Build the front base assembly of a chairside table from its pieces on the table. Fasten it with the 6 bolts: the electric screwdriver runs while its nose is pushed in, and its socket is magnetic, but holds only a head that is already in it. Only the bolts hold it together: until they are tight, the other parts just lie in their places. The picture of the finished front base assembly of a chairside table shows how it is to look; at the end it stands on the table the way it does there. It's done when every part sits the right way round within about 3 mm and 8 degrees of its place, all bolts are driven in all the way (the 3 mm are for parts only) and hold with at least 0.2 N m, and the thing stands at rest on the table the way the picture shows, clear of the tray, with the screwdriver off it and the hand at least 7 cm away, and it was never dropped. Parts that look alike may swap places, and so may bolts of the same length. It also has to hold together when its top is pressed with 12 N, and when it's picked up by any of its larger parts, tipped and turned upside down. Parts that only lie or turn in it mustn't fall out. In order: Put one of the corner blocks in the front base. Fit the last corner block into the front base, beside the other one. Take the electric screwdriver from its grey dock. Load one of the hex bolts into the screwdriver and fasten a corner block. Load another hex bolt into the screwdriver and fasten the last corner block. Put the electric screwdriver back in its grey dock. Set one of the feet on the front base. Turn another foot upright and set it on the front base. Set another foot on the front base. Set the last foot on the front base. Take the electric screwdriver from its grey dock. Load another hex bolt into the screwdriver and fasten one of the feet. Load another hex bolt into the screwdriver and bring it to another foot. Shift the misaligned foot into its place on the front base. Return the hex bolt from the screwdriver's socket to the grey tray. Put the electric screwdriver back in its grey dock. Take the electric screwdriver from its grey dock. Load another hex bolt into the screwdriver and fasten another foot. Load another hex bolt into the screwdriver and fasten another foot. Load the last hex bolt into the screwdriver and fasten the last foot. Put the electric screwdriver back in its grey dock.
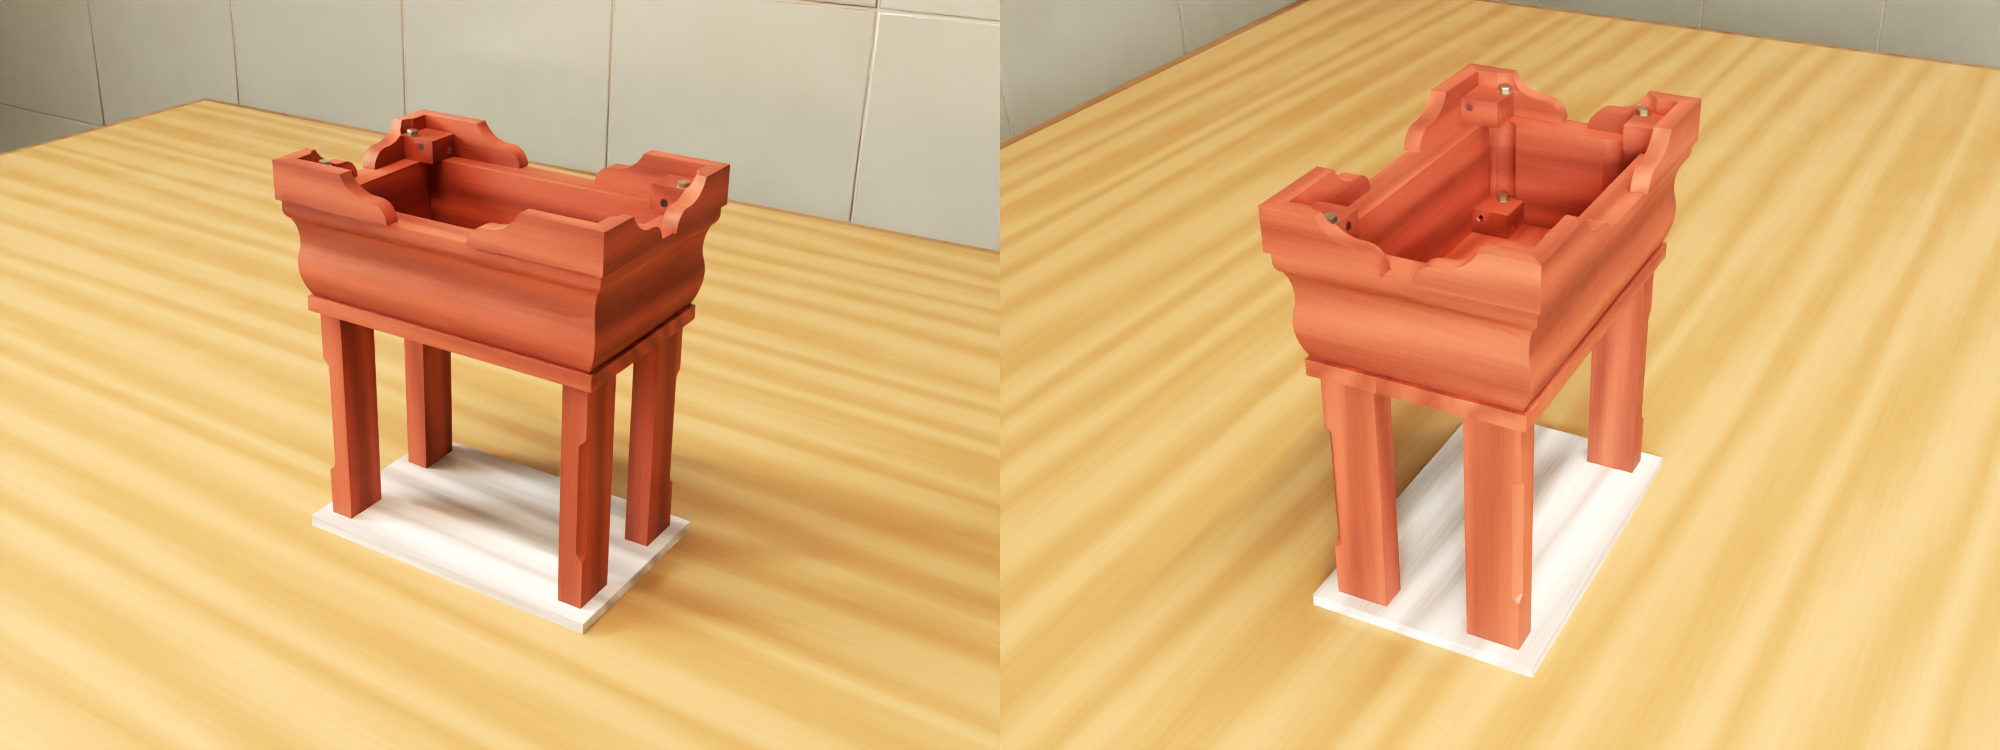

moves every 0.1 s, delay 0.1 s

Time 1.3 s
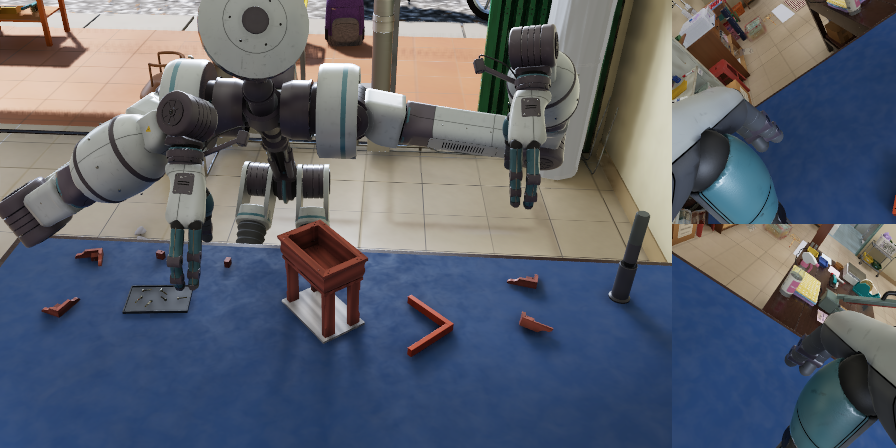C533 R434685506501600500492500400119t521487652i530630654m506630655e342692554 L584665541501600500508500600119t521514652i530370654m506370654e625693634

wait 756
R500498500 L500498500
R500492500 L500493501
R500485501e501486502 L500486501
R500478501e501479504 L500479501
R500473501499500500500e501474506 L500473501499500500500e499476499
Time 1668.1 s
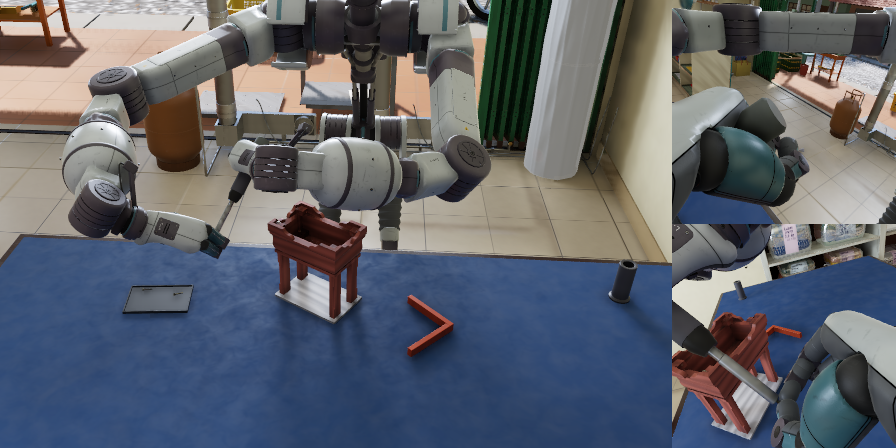C533 R434704544533573560588499453000t525550633i528566634m509554586e372660629 L460685585523571567587516453000t548420626i530448581m508450581e564682582

hold
Li501495489
hold
hold
hold
Lm501495493
hold
Li501495489
Lm500495493
hold
hold
hold
Li502495489
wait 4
Rt500502499
Li501495489m499495493
Ri501497499
hold
hold
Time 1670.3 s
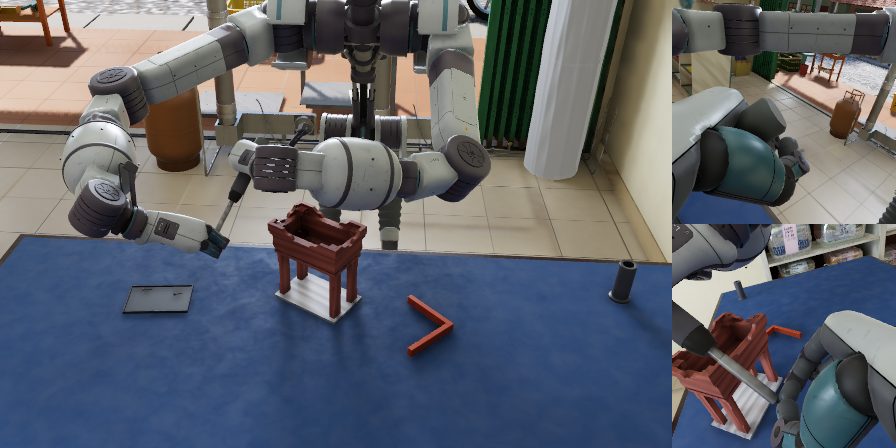C533 R434704544533573560588499453000t525550634i528565635m509554586e372660629 L460684585523571567587516453000t548420626i530448581m507450581e564682582

hold
Rt500503498i500496498 Lm500495493
Rt500504498m500500499
Ri500495497
Rt500503498i500497498
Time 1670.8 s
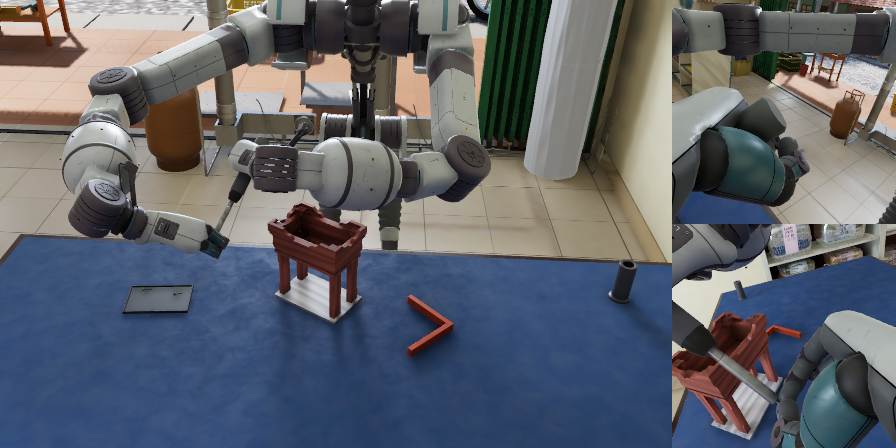C533 R434704544533573560588499453000t525550634i528565635m509554586e372660629 L460685585523571567587516453000t548420626i530448581m507450581e564682582

hold
Rt500503499m500500501
hold
Li501495489
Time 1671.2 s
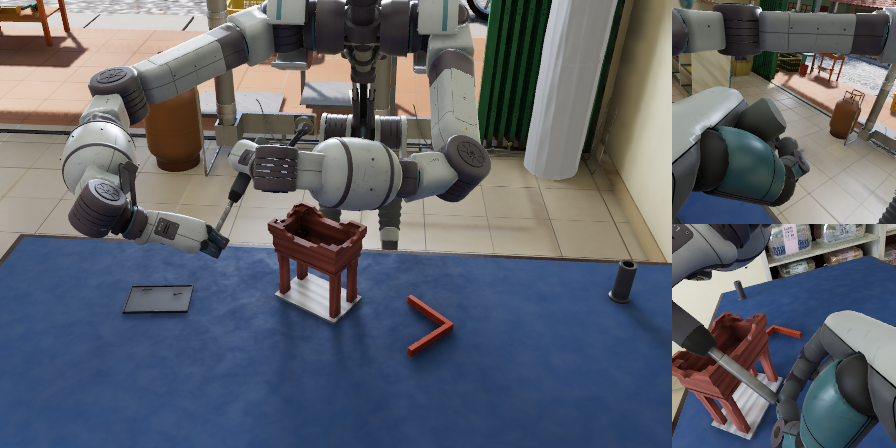C533 R434704544533573560588499453000t524550634i528565634m509554586e372660629 L460685585524571567587516453000t548420626i530448581m507450581e564682582

hold
Lm500495493
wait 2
Rt500501499i500499499
Rt500499500i500499500
Ri500501500
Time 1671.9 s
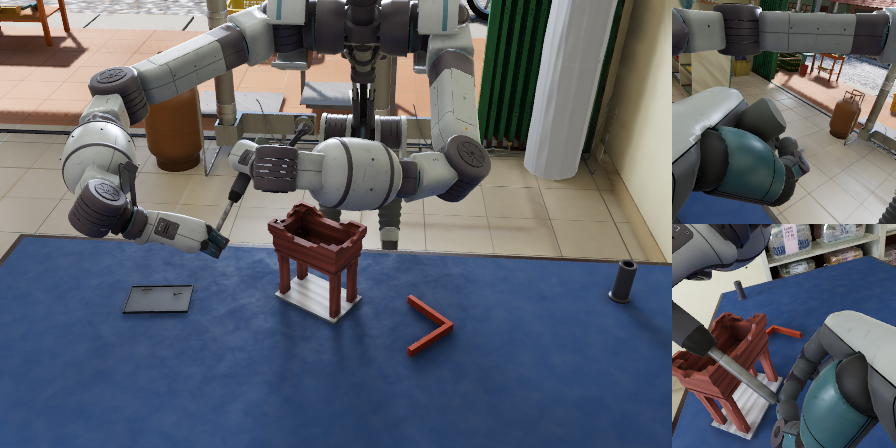C533 R434704544533573560588499453000t524550634i528565634m509554586e372660629 L460685585524571567587516453000t548420626i530448581m507450581e564682582

Rt500499500
Rt500499500i500502500
Rt500498500i500502500 Lm501495493
Rt500495500i499505500m500500501
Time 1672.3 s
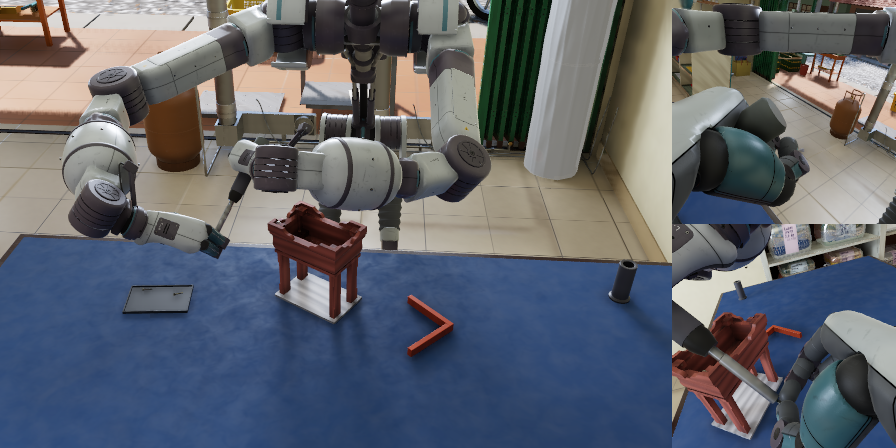C533 R434704544533573560588499453000t524548634i528567634m509554586e372660629 L460684585523571567587516453000t548420626i530448581m508450581e564682582

Rt500493500i499507501m500500504
Ri499506501m500500505
Rt500497499 Li500495489
Ri500502500m499500503 Lm500496493
